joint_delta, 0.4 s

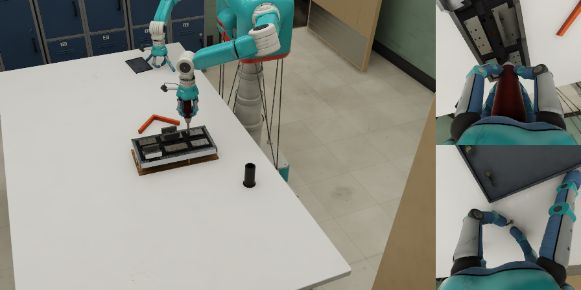R joints 53 53 -76 102 -114 72 25, 406 -250 0, 0 1 -100, -80 -61 0, 12, tips 0 -13 111, 94 0 111, 0 13 111, -93 0 112. L joints 81 90 -94 102 -80 68 -35, 423 468 180, 1 -1 -100, 50 -87 2, 26, tips 0 20 122, 20 0 122, 0 -19 122, -19 0 122. Torso joints 456. Base. Camera 754 2011 1233, -22 -76 -61, -96 28 1

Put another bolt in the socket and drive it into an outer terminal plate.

R499497499498498500501499t500500500i503500497m500500500r497500497 L493495496496499493499485t502471481i460507466m510532478r529509481 B500500500
